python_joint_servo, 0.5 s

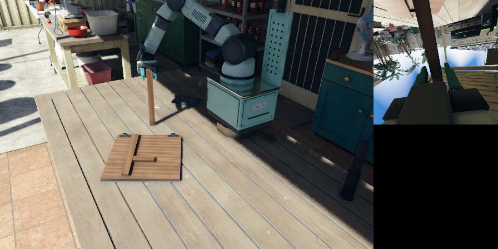R joints 70 58 18 99 44 91 28, 339 -233 251, 32 94 -9, -95 32 0, 43. Camera 830 963 729, -43 -75 -49, -87 50 0
arm.servo_j([1.222, 1.011, 0.310, 1.734, 0.771, 1.580, 0.482])
arm.gripper.move(0.043)

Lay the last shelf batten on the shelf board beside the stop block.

arm.servo_j([1.060, 0.677, 0.197, 1.900, 0.660, 1.212, 0.583])
arm.gripper.move(0.041)
